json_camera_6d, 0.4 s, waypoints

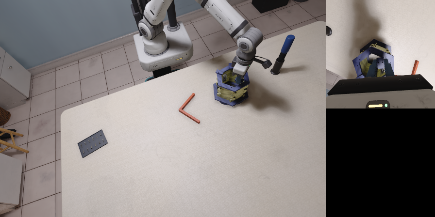R 351 -136 915, 16 50 85, -54 76 -35, 20. Base. Camera 937, -17 -50 -85
{"arm": {"position": [0.351, -0.136, 0.915], "rotation": [0.823, 0.405, -0.399, -0.544, 0.764, -0.347], "gripper": 0.020}, "base": [0.000, 0.000, 0.000]}

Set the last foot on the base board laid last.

{"arm": {"position": [0.390, -0.140, 0.924], "rotation": [0.832, 0.388, -0.396, -0.528, 0.772, -0.354], "gripper": 0.014}, "base": [0.000, 0.000, 0.000]}
